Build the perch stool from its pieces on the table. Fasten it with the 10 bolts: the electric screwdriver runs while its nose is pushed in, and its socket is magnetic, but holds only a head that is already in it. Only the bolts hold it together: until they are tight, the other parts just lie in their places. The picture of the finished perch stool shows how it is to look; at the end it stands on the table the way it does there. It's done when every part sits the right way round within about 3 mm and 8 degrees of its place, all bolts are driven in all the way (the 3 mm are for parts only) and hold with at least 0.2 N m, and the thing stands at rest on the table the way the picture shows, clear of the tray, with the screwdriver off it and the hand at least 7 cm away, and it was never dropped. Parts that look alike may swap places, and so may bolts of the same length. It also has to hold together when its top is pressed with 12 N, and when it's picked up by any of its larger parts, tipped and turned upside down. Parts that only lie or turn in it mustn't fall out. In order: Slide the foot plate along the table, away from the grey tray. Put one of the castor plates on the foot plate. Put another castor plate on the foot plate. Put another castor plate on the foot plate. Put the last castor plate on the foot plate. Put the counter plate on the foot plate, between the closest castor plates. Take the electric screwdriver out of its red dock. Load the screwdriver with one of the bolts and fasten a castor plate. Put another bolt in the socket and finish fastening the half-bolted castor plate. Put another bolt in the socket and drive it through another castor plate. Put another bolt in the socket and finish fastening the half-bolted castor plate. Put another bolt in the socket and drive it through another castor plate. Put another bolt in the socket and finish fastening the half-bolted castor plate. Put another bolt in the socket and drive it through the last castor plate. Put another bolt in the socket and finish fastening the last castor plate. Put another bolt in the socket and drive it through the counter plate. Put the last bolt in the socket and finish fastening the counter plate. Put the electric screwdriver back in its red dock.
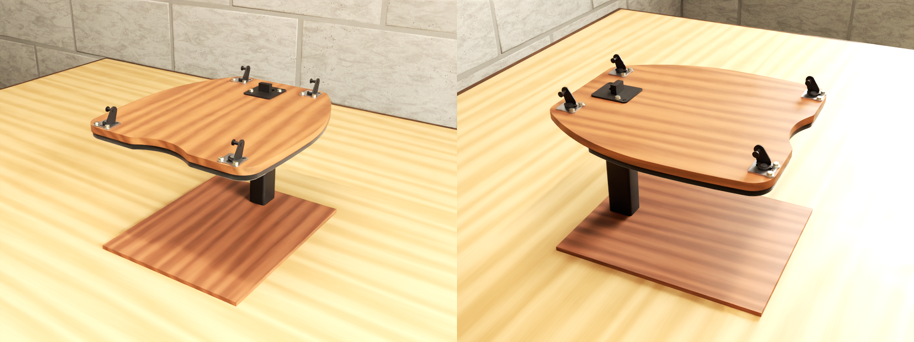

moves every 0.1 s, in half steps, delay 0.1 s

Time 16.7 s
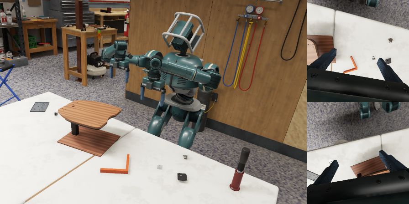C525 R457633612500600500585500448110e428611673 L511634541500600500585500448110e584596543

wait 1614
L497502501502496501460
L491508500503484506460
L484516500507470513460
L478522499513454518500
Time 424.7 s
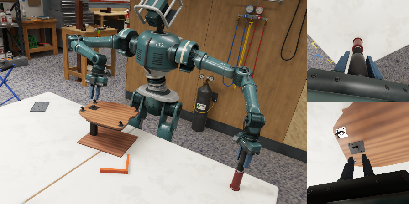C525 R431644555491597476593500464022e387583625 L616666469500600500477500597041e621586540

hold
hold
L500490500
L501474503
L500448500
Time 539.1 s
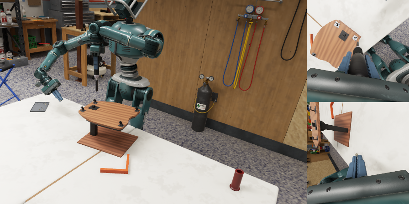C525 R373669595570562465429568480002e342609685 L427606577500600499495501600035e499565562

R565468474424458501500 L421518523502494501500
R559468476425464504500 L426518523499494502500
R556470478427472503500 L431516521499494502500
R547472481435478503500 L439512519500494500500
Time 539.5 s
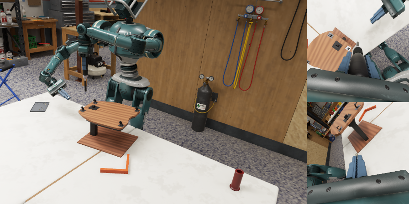C525 R386662590581542459443542429002e347618684 L410610582500600499490501599035e483566565

R539476483446482502500 L447510514
R530480487460488503500 L460508510499498502500
R524486490470492501500 L473506508499498502500
R516490493481496501500 L485502506
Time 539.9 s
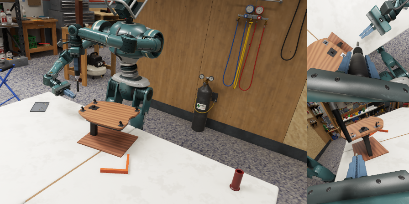C525 R395657586586526457454509412002e352624683 L399612585500600499487501599035e472567570

R506498497493498501500 L494500503
hold
hold
hold
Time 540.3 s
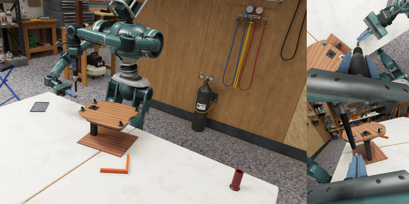C525 R397656585587522457455501411002e353626682 L397613586500600499486501599035e470567571

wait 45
L501500498
L501504498
L501510498
L499512497
L498512499
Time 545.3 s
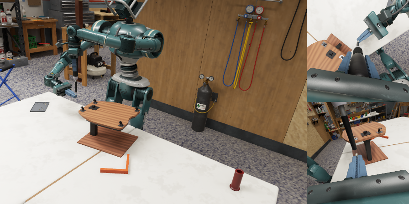C525 R397656585587523457455501411002e353626682 L397614586500600499486501599035e471568571

R500498500 L500510500
L499508502
L497506501
L495504504
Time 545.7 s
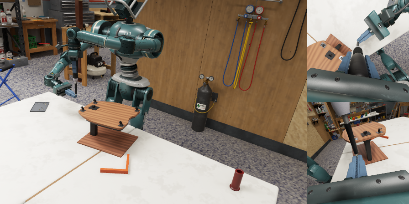C525 R397655585587523457455501411002e353626682 L397617585500600499486501599035e470569571

L495502504
hold
L501500498
hold
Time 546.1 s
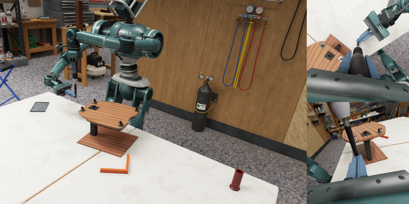C525 R397655585587523457455501411002e353626682 L396618586500600499486501599035e470569571

L503498499
L503498504
hold
L499500502
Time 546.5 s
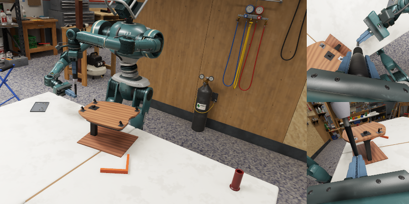C525 R397655585587523457455501411002e353626682 L396618586500600499486501599035e470569571

hold
hold
L500500500
hold
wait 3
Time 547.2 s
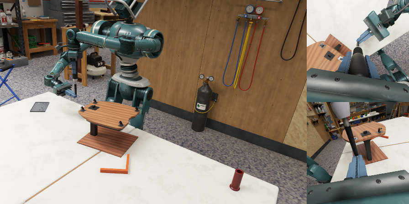C525 R397656585587523457455501411002e353626682 L396618586500600499486501599035e470569571

hold
hold
hold
R500498500498500499500
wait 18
R502500501500500500515
R502500501500500500508
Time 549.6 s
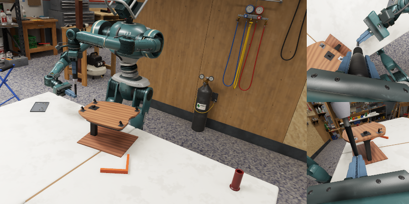C525 R397655585587522457455500411002e353626682 L396618586500600499486501599035e470569571

hold
hold
R493500505 L504490497
R481498510 L509474491
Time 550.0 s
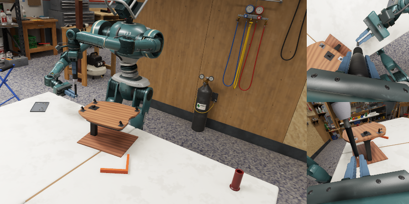C525 R397655585587522457455500411010e353626683 L396618586500600499486501599035e470569571

R466498516503500502500 L524464477
R454502520509500505500e479480513 L547464457
R443512525515502510500 L565472440
R434524532524506518500 L577476431
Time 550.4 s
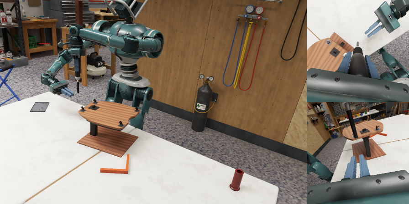C525 R389656589587526457455503411010e351624685 L403612580500600499486501599035e475567569

R427536537535508524500 L580478426
R424544538540510527500 L582482422
R426548534539512529500 L581484419
R430548532540514531500 L579486416
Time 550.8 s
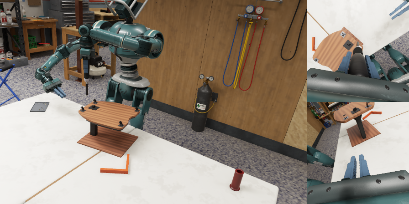C525 R374664596577551462448516416010e345616688 L420608564500600499486501599035e492566563

R432546531539516533500 L578486417
R431546530537518532500 L578490422e568494497
R433544529534520533500 L576490425
R434542532534520533500 L571488430
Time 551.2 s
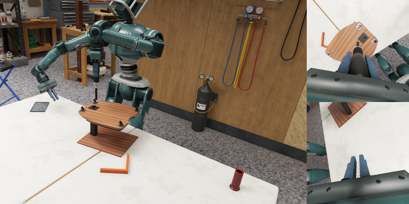C525 R359673603558576471434524429010e341610689 L437606547500600499486501599035e508566561

R435538535533522535500 L571488430
R432540536531522535500e492476493 L575490427
R430540535528522536500 L581494424
R431540533526524535500 L583500420
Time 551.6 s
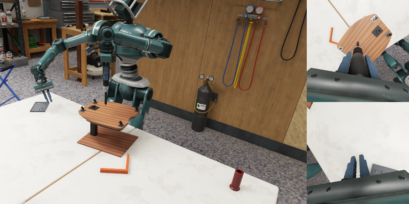C525 R345682610533593483418520446010e339605689 L453604532500600499486501599035e519566561

R434540532523522533500 L579508423
R435538530520520530500 L572514428
R444530526514516524500 L560522442
R453524522511512517500 L548526455
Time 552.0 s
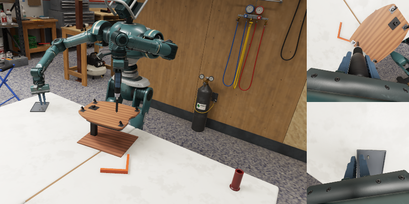C525 R331690616510599495408507462010e339604686 L469606516500600499486501599035e526567562

R465518517508508514500 L531526469
R473514515506506510500 L520524481
R481508510503504506500 L510518490
L505506496
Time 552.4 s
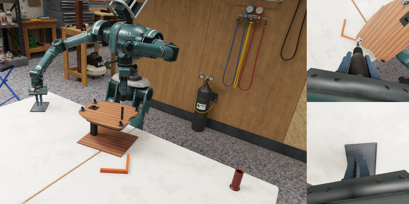C525 R324694620501600500405501468010e340605685 L475612510500600499486501599035e528570563

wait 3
L499498502
hold
hold
L500498500
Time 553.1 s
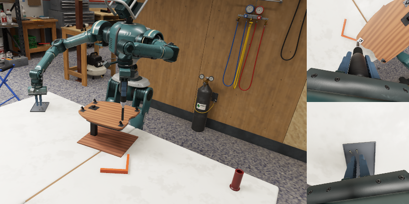C525 R324694620500600500405500468010e340605685 L475613510500600499486501599035e528570563

hold
hold
hold
hold
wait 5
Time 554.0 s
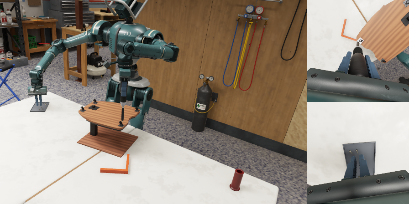C525 R324694620500600500405500468010e340605685 L475613510500600499486501599035e528570563

hold
hold
hold
hold
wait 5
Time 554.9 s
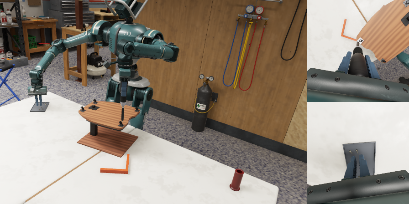C525 R324694620500600500405500468010e340605685 L475613510500600499486501599035e528570562

hold
hold
hold
hold
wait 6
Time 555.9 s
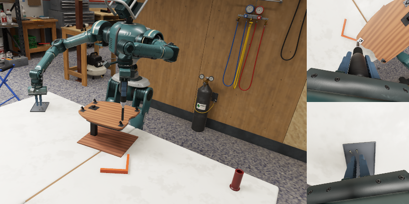C525 R324694620500600500405500468010e340605685 L475613510500600499486501599035e528570563

hold
hold
hold
hold
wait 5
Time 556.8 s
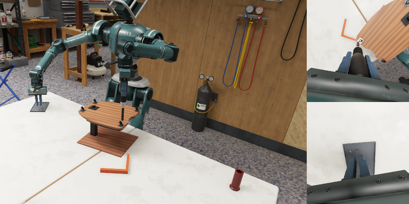C525 R324694620500600500405500468010e340605685 L475613510500600499486501599035e528570563

hold
hold
hold
hold
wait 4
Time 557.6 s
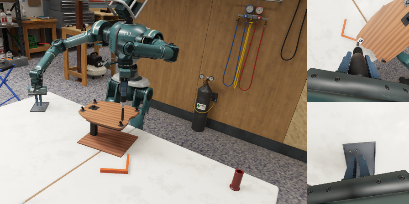C525 R324694620500600500405500468010e340605685 L475613510500600499486501599035e528570563

hold
hold
hold
hold
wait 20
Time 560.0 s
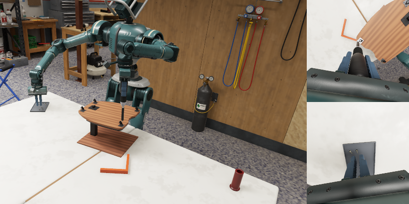C525 R324694620500600500405500468010e340605685 L475613510500600499486501599035e528570563

hold
hold
hold
hold
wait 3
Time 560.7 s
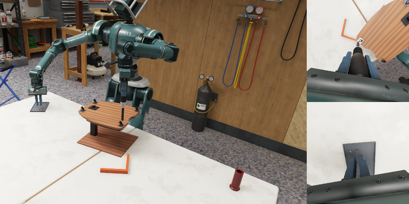C525 R324694620500600500405500468010e340605685 L475613510500600499486501599035e528570563

hold
hold
hold
hold
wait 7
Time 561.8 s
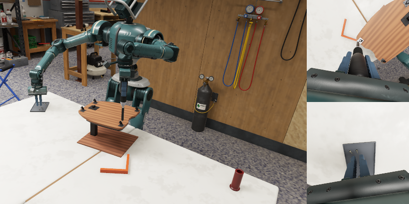C525 R324694620500600500405500468010e340605685 L475613510500600499486501599035e528570563

hold
hold
hold
hold
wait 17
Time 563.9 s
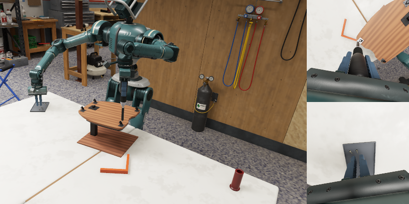C525 R324694620500600500405500468010e340605685 L475613510500600499486501599035e528570563

L500502500
L502508501
L502512501
L503514499
L501514498
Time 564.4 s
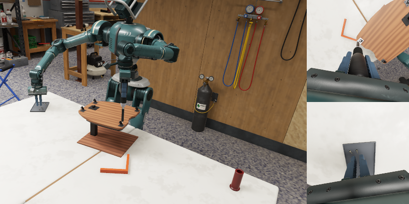C525 R324694620500600500405500468010e340605685 L476614510500600499486501599035e529571563

L501516498
L500514500
L502512501
L502508501
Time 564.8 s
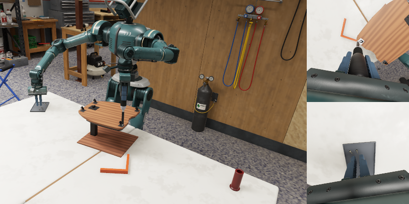C525 R324694620500600500405500468010e340605685 L476618510500600499486501599035e529573563

L499506502
L496502503
L495500504
L497500501
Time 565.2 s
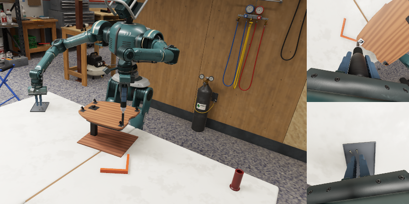C525 R324694620500600500405500468010e340605685 L476619510500600499486501599035e529573563

L499500497
L501500498
L502498501
L503498504
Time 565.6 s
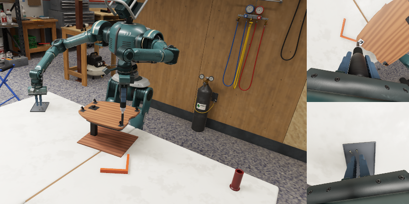C525 R324694620500600500405500468010e340605685 L475620510500600499486501599035e529573562

hold
L499500502
hold
hold
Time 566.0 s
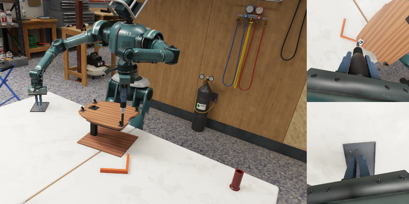C525 R324694620500600500405500468010e340605685 L476620510500600499486501599035e530574563

hold
hold
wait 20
R500504500 L499502502
R502510501 L497508501
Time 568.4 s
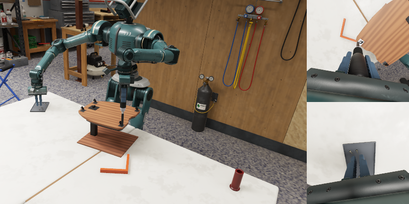C525 R324694620500600500405500468010e340605685 L475620510500600499486501599035e529574563

R503518499 L498510499
R501524498500498500500 L500512500
R499526497
R498524499 L502510501
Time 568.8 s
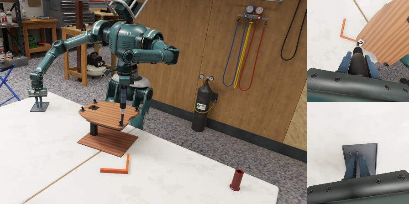C525 R324698620500600500406500467010e341606683 L475621510501600499486502599035e529574563

R500518500
R500512500 L500510500
R500508500
hold
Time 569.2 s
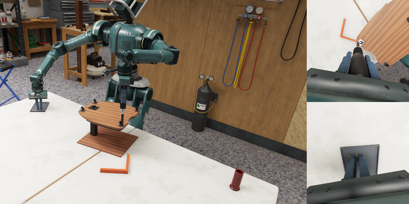C525 R324701620500600500406500467010e342609682 L475621510500600498486502599035e529574563

hold
R500500500500500500490
hold
hold
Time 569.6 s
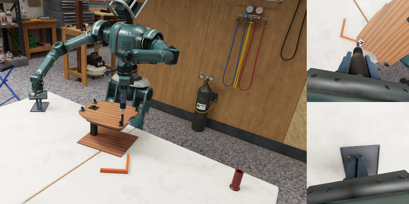C525 R324701620500600500406500467002e342609682 L475621510500600498486502599035e529574563

hold
hold
hold
L502510501
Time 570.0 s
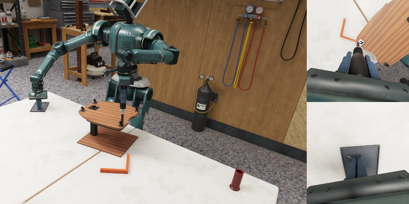C525 R324701620500600500406500467002e342609682 L475622510500600499486502599035e529574563

hold
L500510500
L500510500
R499498497
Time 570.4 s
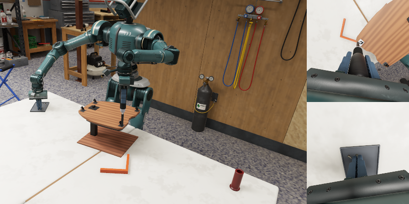C525 R324701620500600500406500467002e342609682 L475622510500600498486502599035e529574563

R499488497
R501476498
R498468499 L500510500
R498464499
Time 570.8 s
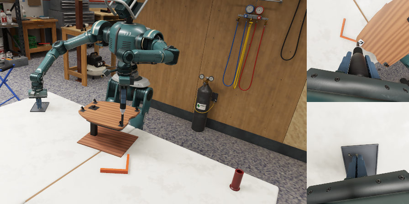C525 R324698620500600500406500467002e341608683 L475622510500600498486502599035e529574563

R500468500 L500512500
R500478500
R501490498
hold
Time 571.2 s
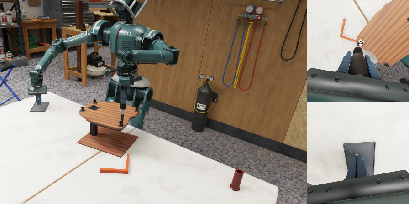C525 R324692620500600500406500467002e340604685 L475622510500600498486502599035e529574563

hold
R498500499
hold
hold
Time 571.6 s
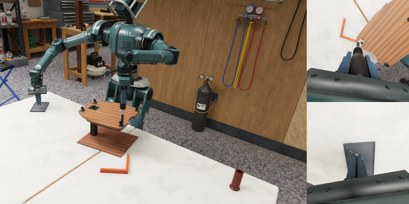C525 R324692620500600500406500467002e340604685 L475622510500600499486502599035e529574563

hold
hold
hold
hold
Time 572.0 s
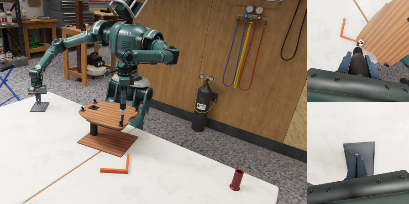C525 R324692619500600500406500467002e340604685 L475622510500600499486502599035e529574563

hold
hold
hold
hold
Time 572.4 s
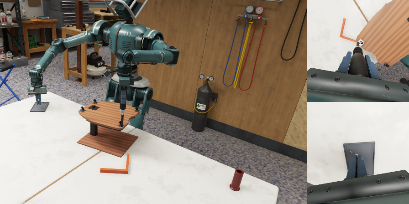C525 R324692619500600500406500467002e340604685 L475622510500600499486502599035e529574563

hold
hold
hold
hold
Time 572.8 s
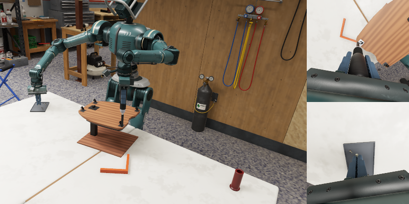C525 R324692619500600500406500467002e340604685 L475622510500600499486501599035e529574563

L502510501
L502508501
L502496501
L501482503
L499470502
L498454503
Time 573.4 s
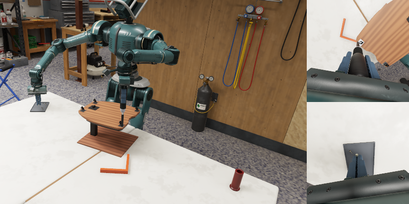C525 R324692619500600500406500467002e340604685 L475621510500600499486501599035e529574563

L498456503
L498466499
L500476500
L502482501
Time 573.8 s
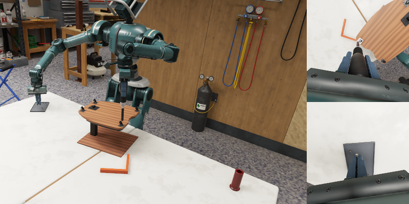C525 R324692619500600500406500467002e340604685 L475613510500600499486501599035e528571563

L502490501
hold
hold
hold
hold
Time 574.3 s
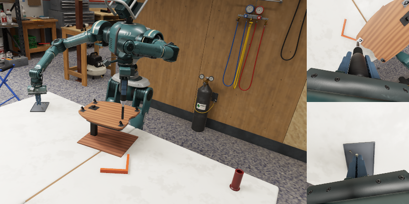C525 R324692619500600500406500467002e340604685 L475611510500600499486501599035e528570563

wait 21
R505498498498498499500 L497492505
R516492493497496494500 L490482515500498500500
R528486486493492487500 L476470528
R540482481490488481500 L461464542500496500500
R552478476486484476500 L447466555500494500500
